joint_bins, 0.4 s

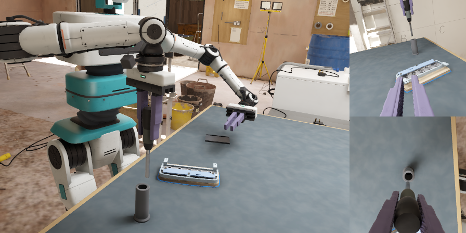R joints 96 40 -86 98 -84 97 -33, 475 -186 259, 1 0 -100, -100 0 -1, 34. L joints 51 70 -91 64 -2 80 -131, 424 329 132, 19 -96 -20, -98 -18 -5, 15. Torso joints 388. Base. Camera 1008 -716 566, -61 72 -33, 75 66 6

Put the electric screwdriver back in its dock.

111 135 121 133 113 112 124 48 128 128 128 128 128 128 128 30 128 128 128 128
